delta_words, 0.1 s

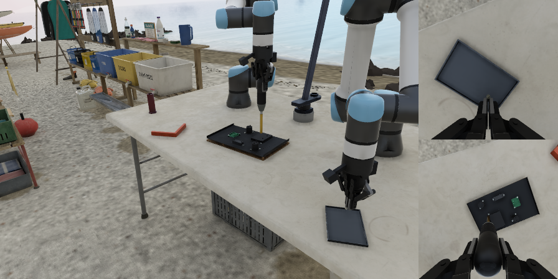R 188 314 1184, -1 100 0, -39 0 92, 36. L 363 531 706, 0 100 0, -30 0 95, 2. Camera 590, -2 41 91, 100 6 0

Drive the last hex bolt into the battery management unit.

R up 1 close 15 L up 1 away 1 tipaway 0 close 2
